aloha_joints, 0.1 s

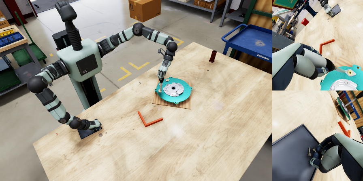R joints 125 26 1 105 -23 -23 -93, 452 -192 -1, 0 0 -100, 17 99 0, 0, tips 14 31 89, 16 47 90, 6 36 57, -8 35 51. L joints 132 33 -7 59 -59 -64 -45, 548 329 213, -2 -3 -100, -32 95 -3, 27, tips 13 -19 105, 19 -59 105, 5 -59 106, -9 -37 47. Torso joints 628. Base. Camera 1124 -329 983, -56 41 -72, 65 75 -7
[2.301, 0.572, -0.116, 1.022, -1.028, -1.125, -0.788, 0.34, 0.013, -0.019, 0.105, 0.019, -0.059, 0.105, 0.005, -0.059, 0.106, -0.009, -0.037, 0.047, 2.174, 0.448, 0.019, 1.831, -0.403, -0.396, -1.615, 0.00, 0.014, 0.031, 0.089, 0.016, 0.047, 0.090, 0.006, 0.036, 0.057, -0.008, 0.035, 0.051, 0.628, 0.000, 0.000, 0.000]

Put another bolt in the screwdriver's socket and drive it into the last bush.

[2.302, 0.571, -0.115, 1.021, -1.028, -1.127, -0.787, 0.15, 0.014, -0.048, 0.094, 0.017, -0.045, 0.101, 0.004, -0.043, 0.100, -0.008, -0.036, 0.047, 2.171, 0.447, 0.019, 1.830, -0.403, -0.394, -1.615, 0.01, 0.014, 0.030, 0.090, 0.015, 0.052, 0.091, 0.006, 0.036, 0.057, -0.008, 0.035, 0.051, 0.628, 0.000, 0.000, 0.000]
